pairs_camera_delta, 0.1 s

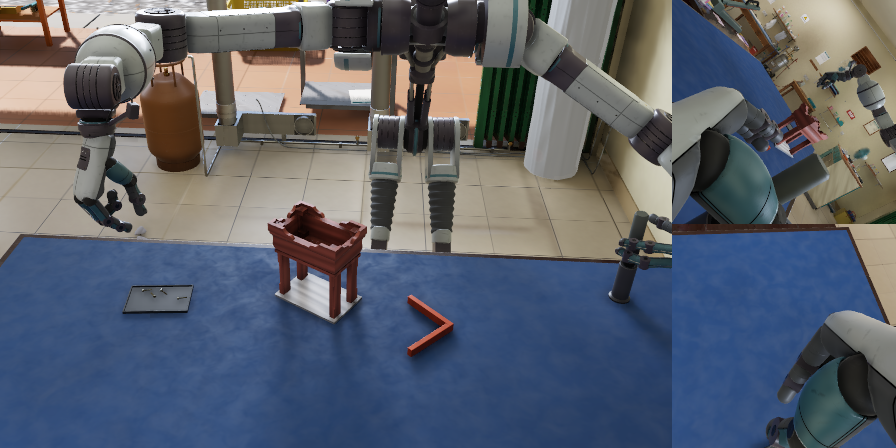R -393 -15 1328, 42 62 66, -59 74 -32, 8, tips 22 38 153, 23 79 155, 9 55 93. L 673 20 1526, -71 -37 60, 71 -41 58, 119, tips 22 13 152, 30 -130 153, 6 -130 154. Base. Camera 1803, 0 -83 -55

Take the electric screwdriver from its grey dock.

R: position x=+0 y=-1 z=+0 grip=-1 thumb thumb_x=+0 thumb_y=+0 thumb_z=+0 index index_x=+0 index_y=+0 index_z=-1 middle middle_x=+0 middle_y=+0 middle_z=-1 | L: position x=-23 y=-12 z=+20 rotation rx=+0.0 ry=-0.1 rz=-0.1 thumb thumb_x=+0 thumb_y=+0 thumb_z=+0 index index_x=+0 index_y=+0 index_z=+0 middle middle_x=+0 middle_y=+0 middle_z=+0 | base forward=+0 left=+0 turn_left=+0.0
